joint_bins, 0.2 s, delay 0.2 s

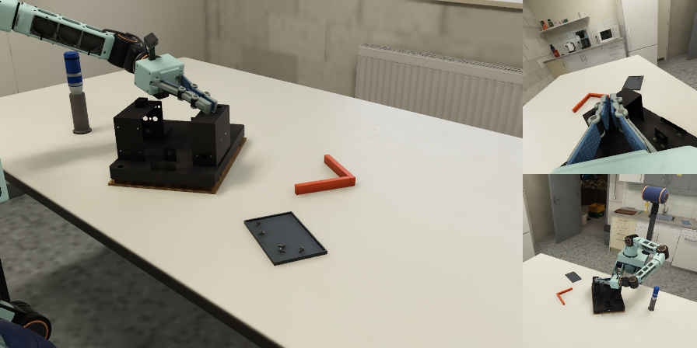R joints -62 82 -67 94 -4 56 108, 539 -91 153, 5 -96 -26, -100 -5 0, 5. Torso joints 305. Base. Camera -203 -953 514, 66 62 -42, 69 -73 0

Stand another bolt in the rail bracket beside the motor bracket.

128 121 128 131 129 125 125 0 128 128 128 128
